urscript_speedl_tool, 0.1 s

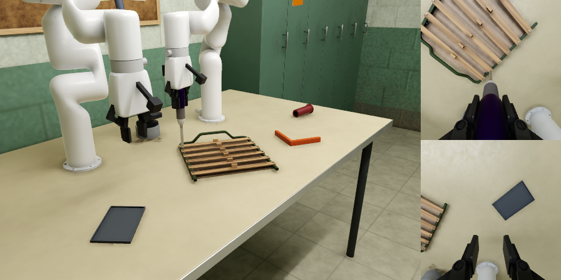R -197 292 813, 0 100 0, -68 0 -73, 40. L -111 305 1144, 0 100 0, -54 0 -84, 36. Camera 512, -1 37 93, 100 2 0

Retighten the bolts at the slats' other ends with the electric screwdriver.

speedl(in_tool([0.000, 0.000, 0.000, 0.00, 0.00, 0.00]), a=5) # right
rq_move(140) # right
speedl(in_tool([0.005, 0.005, 0.025, 0.00, 0.00, 0.00]), a=5) # left
rq_move(255) # left
